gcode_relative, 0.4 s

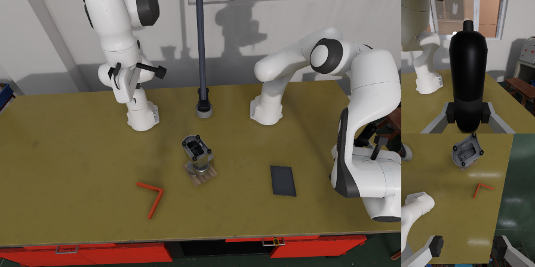R 421 -215 482, 1 0 -100, 100 0 1, 70. L 481 560 252, -97 23 0, 23 97 0, 32. Camera 969 -6 884, -67 -2 -74, 2 100 -4

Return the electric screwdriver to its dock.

T2 G91 G1 X0.8 Y9.0 Z-15.8 A0.0 B-0.1 C-3.0 S0.0
